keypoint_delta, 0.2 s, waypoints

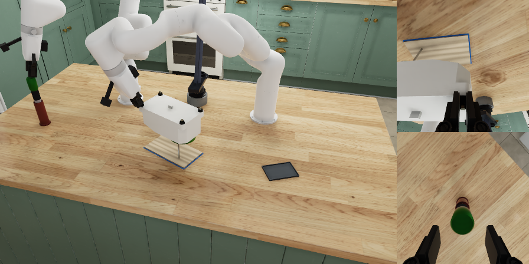R -676 556 1229, -24 96 -14, -51 0 86, 58. L -225 589 1032, 31 92 24, -70 5 71, 8. Camera 815, 0 58 82, 100 0 0

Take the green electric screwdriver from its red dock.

R500500500 L500501500503500497497500503
